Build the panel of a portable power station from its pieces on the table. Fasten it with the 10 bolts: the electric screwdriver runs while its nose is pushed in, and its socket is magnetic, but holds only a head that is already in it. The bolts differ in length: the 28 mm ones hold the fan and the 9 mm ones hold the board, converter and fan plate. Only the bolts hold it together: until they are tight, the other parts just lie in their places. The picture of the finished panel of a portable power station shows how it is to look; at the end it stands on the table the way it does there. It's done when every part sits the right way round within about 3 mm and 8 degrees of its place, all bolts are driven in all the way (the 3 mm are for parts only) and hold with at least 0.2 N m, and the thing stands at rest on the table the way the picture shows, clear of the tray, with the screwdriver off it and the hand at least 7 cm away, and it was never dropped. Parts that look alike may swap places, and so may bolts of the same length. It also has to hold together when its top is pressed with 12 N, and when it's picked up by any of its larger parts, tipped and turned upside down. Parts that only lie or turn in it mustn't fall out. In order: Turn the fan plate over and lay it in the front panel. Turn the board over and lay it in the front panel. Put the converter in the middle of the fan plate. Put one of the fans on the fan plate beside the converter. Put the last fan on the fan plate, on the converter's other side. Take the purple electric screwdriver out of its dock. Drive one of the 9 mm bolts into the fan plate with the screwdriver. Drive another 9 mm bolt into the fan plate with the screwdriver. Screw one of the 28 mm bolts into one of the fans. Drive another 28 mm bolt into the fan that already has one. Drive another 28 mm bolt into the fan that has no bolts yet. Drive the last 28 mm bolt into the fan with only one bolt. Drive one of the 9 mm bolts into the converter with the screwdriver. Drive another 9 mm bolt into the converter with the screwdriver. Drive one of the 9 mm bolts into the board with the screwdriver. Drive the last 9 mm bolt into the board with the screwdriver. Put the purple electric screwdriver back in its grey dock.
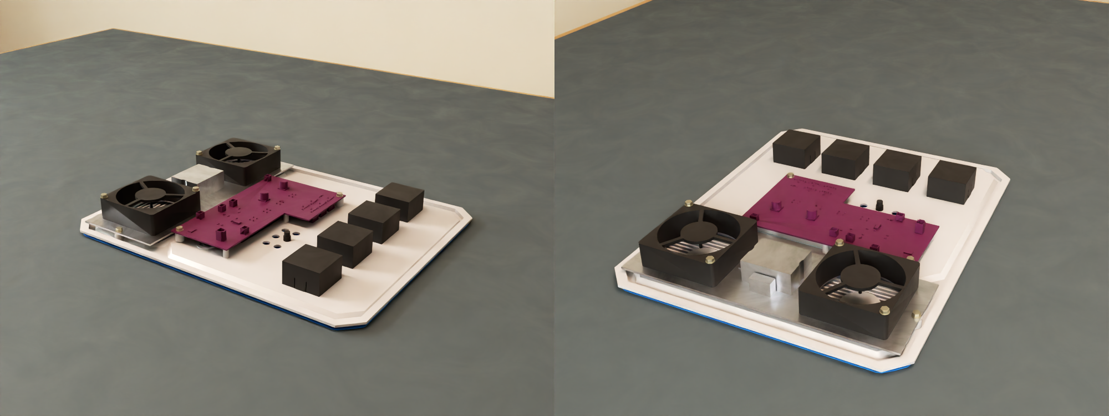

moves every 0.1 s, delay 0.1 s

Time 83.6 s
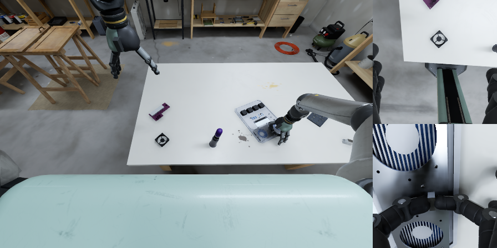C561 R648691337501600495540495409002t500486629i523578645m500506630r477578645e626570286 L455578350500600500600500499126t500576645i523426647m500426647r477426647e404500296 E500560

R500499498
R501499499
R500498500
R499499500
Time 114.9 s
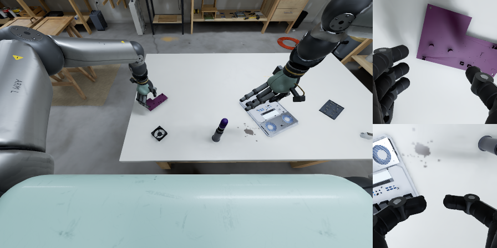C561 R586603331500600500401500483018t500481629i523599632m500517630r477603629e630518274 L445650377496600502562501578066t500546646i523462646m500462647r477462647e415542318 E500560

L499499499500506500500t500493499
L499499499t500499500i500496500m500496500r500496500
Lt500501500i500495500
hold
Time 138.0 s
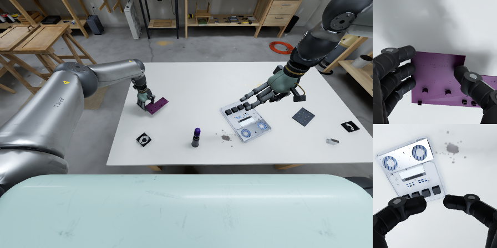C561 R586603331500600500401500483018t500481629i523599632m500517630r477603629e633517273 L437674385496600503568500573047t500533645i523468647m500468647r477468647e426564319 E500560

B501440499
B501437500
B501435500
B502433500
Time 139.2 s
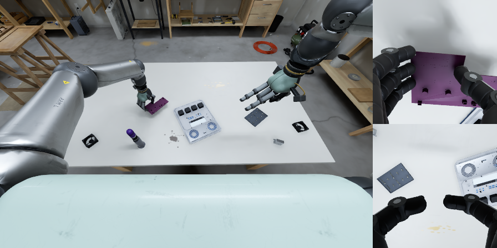C561 R586603331500600500401500483018t500481629i523599632m500517630r477603629e633517274 L436674385496600503568500573047t500533645i523468647m500468647r477468647e426564319 E500560

B502436500
B501440499
B501443499
B501444500
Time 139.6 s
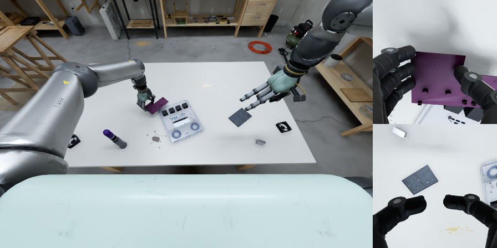C561 R585603331500600500401500483018t500481629i523599632m500517630r477603629e632517273 L436674385496600503569500573047t500533645i523468647m500468647r477468647e425564319 E500560

B501448500
B500452500
B500458500
B501461500
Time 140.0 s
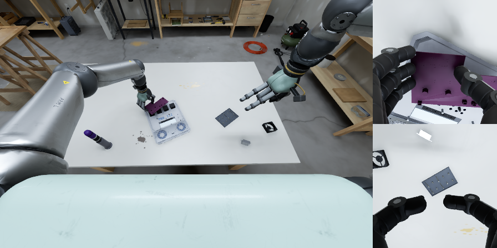C561 R585603331500600500401500483018t500481629i523599632m500517630r477603629e631517273 L436674385496600503568501573047t500533645i523468647m500468647r477468647e424564319 E500560

B501466499
B500471500
B500477500
B500482500
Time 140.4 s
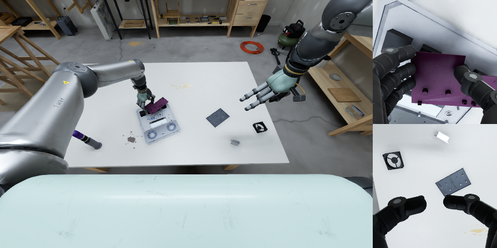C561 R585603331500600500401500483018t500481629i523599632m500517630r477603629e630517273 L436674385496600503568501573047t500533645i523468647m500468647r477468647e423564319 E500560

B500488500
B500494500
hold
hold
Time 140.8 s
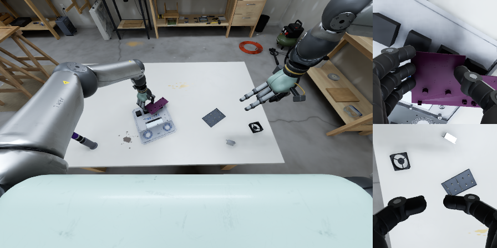C561 R585603331500600500401500483018t500481629i523599632m500517630r477603629e629517274 L436674385496600503568500573047t500533645i523468647m500468647r477468647e422564319 E500560

hold
hold
hold
hold
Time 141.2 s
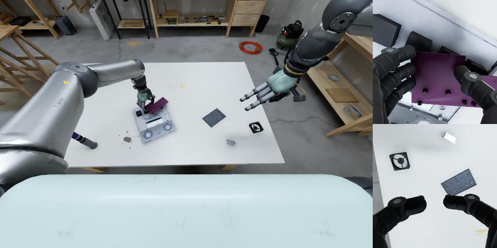C561 R586603331500600500401500483018t500481629i523599632m500517630r477603629e630517274 L436674385496600503568500573047t500533645i523468647m500468647r477468647e423564319 E500560

hold
hold
hold
hold
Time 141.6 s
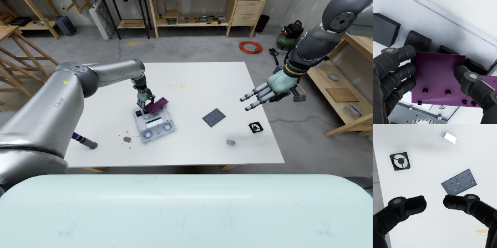C561 R586603331500600500401500483018t500481629i523599632m500517630r477603629e630517274 L436674385496600503568500573047t500533645i523468647m500468647r477468647e423564319 E500560

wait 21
L500497498
L499493497
L498491493500503500500
L496493484499509499500
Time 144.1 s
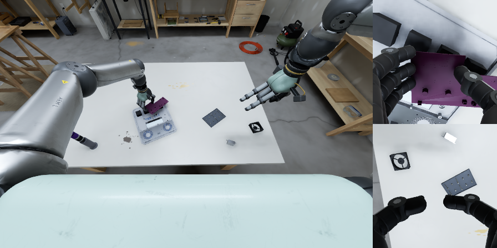C561 R586603331500600500401500483018t500481629i523599632m500517630r477603629e630517273 L436672385496600503569500573047t500533645i523468647m500468647r477468647e420562319 E500560

L494496473498515499500
L493499464497519499500
L493502463497520499500
L495507470498517499500
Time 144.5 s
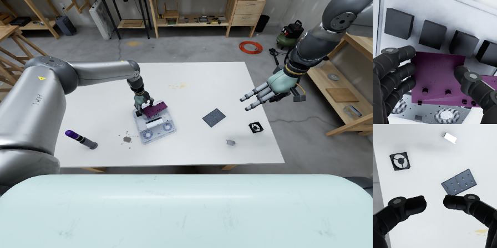C561 R586603331500600500401500483018t500481629i523599632m500517630r477603629e630517274 L434672371497600501586502551047t500533645i523468647m500468647r477468647e407557315 E500560

L497510481499512499500
L499510491499506499500
L500507498
L500503500
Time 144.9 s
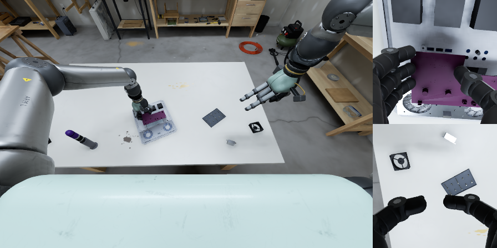C561 R586603331500600500401500483018t500481629i523599632m500517630r477603629e630517274 L433676366498600500591502541047t500533645i523468647m500468647r477468647e405558314 E500560

hold
hold
hold
hold
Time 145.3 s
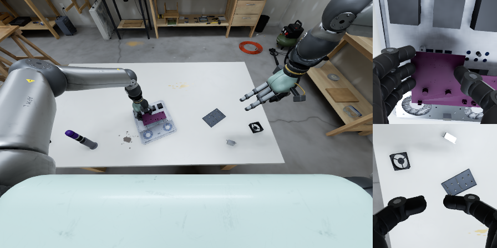C561 R586603331500600500401500483018t500481629i523599632m500517630r477603629e630517274 L433676366498600500591502541047t500533645i523468647m500468647r477468647e405558314 E500560

hold
hold
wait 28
L500500499499500500500
L500501499498500499500
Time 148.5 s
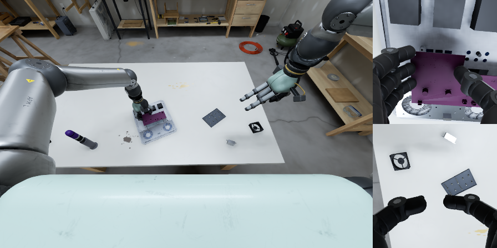C561 R586603331500600500401500483018t500481629i523599632m500517630r477603629e630517274 L433676367498600499591502541047t500533645i523468647m500468647r477469647e406558314 E500560

L501502498496500499500
L502503499495499499500
L503505499494499499500
L503506499494500499500
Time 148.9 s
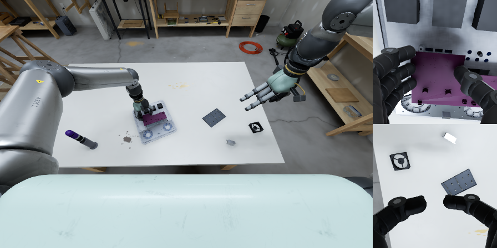C561 R586603331500600500401500483018t500481629i523599632m500517630r477603629e630517274 L434678366500600492591504542047t500533645i523468647m500468647r477469647e411561316 E500560

L502507499496500499500e516516503
L501508499
L499507498
L499504499500500500500
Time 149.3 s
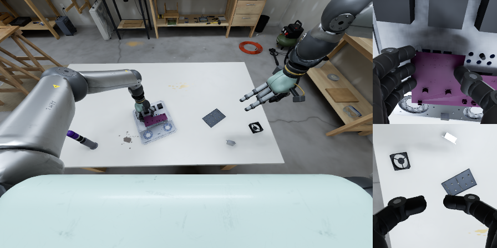C561 R586604331500600500401500483018t500481629i523599632m500517630r477603629e630517274 L434682366500599488591505541047t500533645i523468647m500468647r477469647e415566317 E500560

L499502499
L500501499
hold
hold
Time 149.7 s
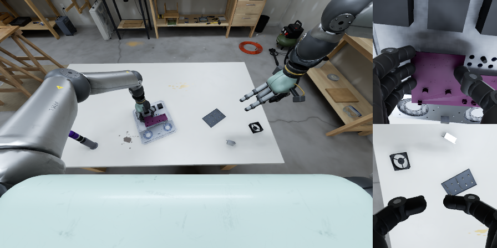C561 R586604331500600500401500483018t500481629i523599632m500517630r477603629e630517274 L434683367500599488591505541047t500533645i523468647m500468647r477469647e415567317 E500560

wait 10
L500500498t500485496
L501501498
L501501498499500499500
hold
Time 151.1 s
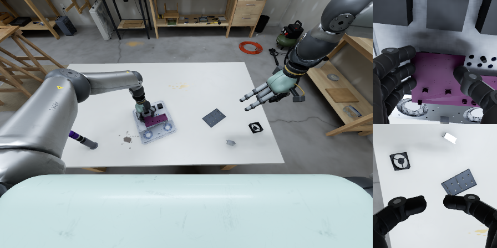C561 R586604331500600500401500483018t500481629i523599632m500517630r477603629e630517274 L435684367501599487591505542047t500532645i523469647m500468647r477469647e416567317 E500560

L500500499t500486497
L501500499
hold
L500499499
hold
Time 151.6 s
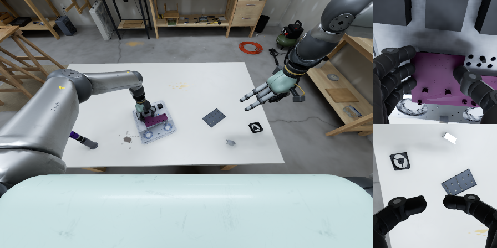C561 R586604331500600500401500483018t500481629i523599632m500517630r477603629e630517274 L435684367501599487591505541047t500532645i523468647m500468647r477469647e416568317 E500560

L499500499
hold
L498500498500500499500
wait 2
L499500499
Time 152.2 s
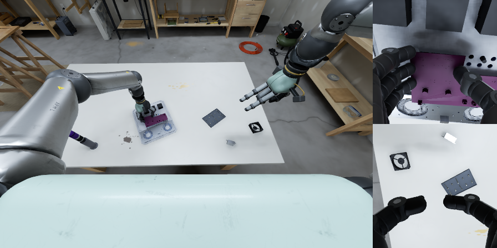C561 R586604331500600500401500483018t500481629i523599632m500517630r477603629e630517274 L435684367502599487591504541047t500532645i523469647m500468647r477469647e416568317 E500560

L500500499
L500500500
L500500500499501499500
hold
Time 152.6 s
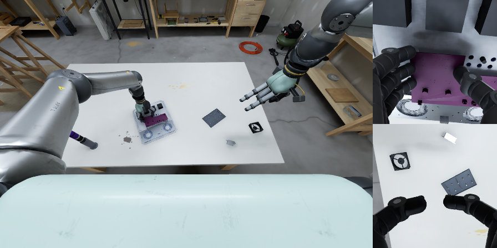C561 R586604331500600500401500483018t500481629i523599632m500517630r477603629e630517274 L435684367502599487591504541047t500532645i523468647m500468647r477469647e417568317 E500560

L499500499500500499500
L499501499
L499501498500499499500
hold
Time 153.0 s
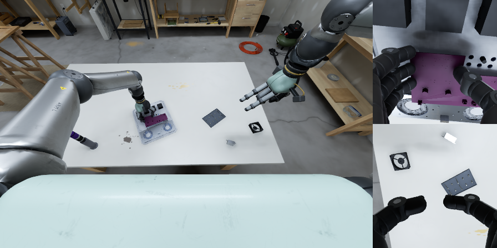C561 R586604331500600500401500483018t500481629i523599632m500517630r477603629e630517274 L435684367502599486591504541047t500532645i523468647m500468647r477469647e417568317 E500560

L499501499500500498500
hold
hold
hold
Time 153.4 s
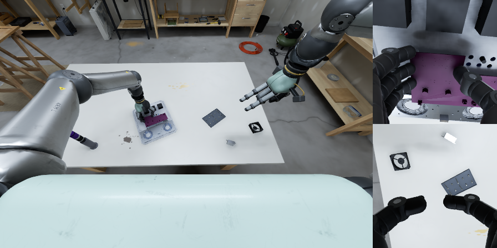C561 R586604331500600500401500483018t500481629i523599632m500517630r477603629e630517274 L434684367504599486591502542047t500532645i523468647m500468647r477469647e416568317 E500560

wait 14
L499501498
L499500498501500500500
L499499498501500501500
L499498499
